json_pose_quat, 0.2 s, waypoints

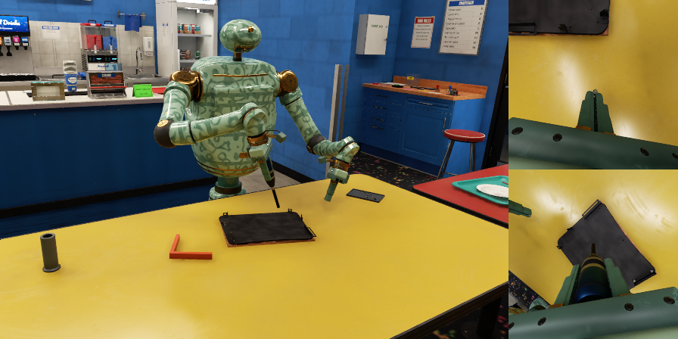R 499 -113 225, 4 34 -94, 69 -69 -22, 36. L 462 198 70, 2 -38 -93, -86 46 -21, 2. Base. Camera 1610 -864 661, -81 50 -30, 52 85 3
{"right": {"position": [0.499, -0.113, 0.225], "rotation": [0.153, -0.915, -0.364, -0.081], "gripper": 0.036}, "left": {"position": [0.462, 0.198, 0.070], "rotation": [0.089, 0.489, -0.851, 0.172], "gripper": 0.002}, "base": [0.000, 0.000, 0.000]}

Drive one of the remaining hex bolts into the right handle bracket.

{"right": {"position": [0.492, -0.074, 0.229], "rotation": [0.192, -0.884, -0.410, -0.114], "gripper": 0.000}, "left": {"position": [0.473, 0.151, 0.075], "rotation": [0.135, 0.567, -0.793, 0.180], "gripper": 0.000}}
